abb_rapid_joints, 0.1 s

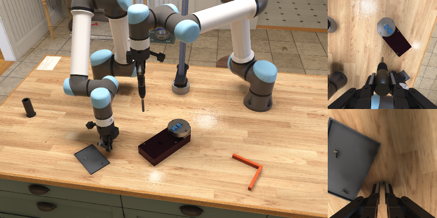R joints 3 15 126 142 90 -73, 508 -261 25, 0 0 -100, -97 24 0, 10. L joints 47 17 74 91 90 -33, 388 -123 322, 0 -1 -100, 98 17 0, 30. Camera 1408 142 1025, -76 -13 -64, -16 99 -1
T_ROB_R: MoveAbsJ [3.1,15.4,126.5,142.0,90.0,-73.1], vmax, fine, tool0;
T_ROB_R: g_MoveTo 10.0;
T_ROB_L: MoveAbsJ [46.5,17.4,73.7,91.4,89.7,-33.4], vmax, fine, tool0;
T_ROB_L: g_MoveTo 30.1;

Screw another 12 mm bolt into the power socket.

T_ROB_R: MoveAbsJ [3.0,15.6,126.5,142.2,90.0,-73.0], vmax, fine, tool0;
T_ROB_L: MoveAbsJ [46.5,17.4,73.6,91.3,89.7,-33.4], vmax, fine, tool0;
T_ROB_L: g_MoveTo 0.0;
